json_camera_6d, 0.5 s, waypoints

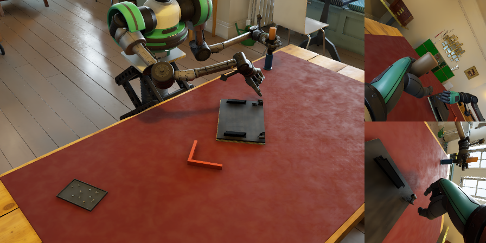R 351 -138 1719, 57 76 31, 8 -43 90, 25, tips 15 19 124, 15 74 126, 7 43 74, -10 40 66, -21 39 59. L 455 -403 1935, -29 50 -82, -96 -15 25, 40, tips 15 -18 124, 24 -72 125, 6 -76 125, -10 -37 71, -22 -36 68. Base. Camera 1720, 0 -82 -58
{"right": {"position": [0.351, -0.138, 1.719], "rotation": [-0.818, 0.488, 0.305, 0.082, -0.425, 0.901], "gripper": 0.025, "thumb": [0.015, 0.019, 0.124], "index": [0.015, 0.074, 0.126], "middle": [0.007, 0.043, 0.074], "ring": [-0.010, 0.040, 0.066], "little": [-0.021, 0.039, 0.059]}, "left": {"position": [0.455, -0.403, 1.935], "rotation": [-0.006, -0.856, -0.517, -0.956, -0.146, 0.253], "gripper": 0.040, "thumb": [0.015, -0.018, 0.124], "index": [0.024, -0.072, 0.125], "middle": [0.006, -0.076, 0.125], "ring": [-0.010, -0.037, 0.071], "little": [-0.022, -0.036, 0.068]}, "base": [0.000, 0.000, 0.000]}

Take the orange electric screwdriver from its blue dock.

{"right": {"position": [0.351, -0.139, 1.720], "rotation": [-0.818, 0.488, 0.305, 0.083, -0.424, 0.902], "gripper": 0.025, "thumb": [0.015, 0.019, 0.125], "index": [0.015, 0.074, 0.125], "middle": [0.007, 0.043, 0.074], "ring": [-0.010, 0.040, 0.065], "little": [-0.021, 0.039, 0.059]}, "left": {"position": [0.455, -0.404, 1.939], "rotation": [-0.004, -0.848, -0.530, -0.958, -0.149, 0.245], "gripper": 0.023, "thumb": [0.015, -0.027, 0.124], "index": [0.024, -0.062, 0.125], "middle": [0.007, -0.066, 0.125], "ring": [-0.010, -0.040, 0.066], "little": [-0.021, -0.039, 0.059]}, "base": [0.000, 0.000, 0.000]}
